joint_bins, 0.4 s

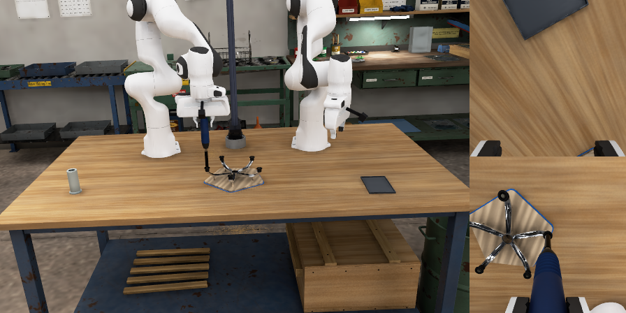R joints 13 -11 20 144 5 46 29, 432 -116 1006, -1 0 -100, 0 -100 0, 31. L joints -10 -14 6 157 2 37 54, 449 392 959, 0 0 -100, 87 -50 0, 80. Camera 2078 5 1493, -93 -1 -36, 1 100 -4

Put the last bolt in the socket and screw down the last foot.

128 130 128 129 128 126 129 0 128 128 128 128 128 128 128 255
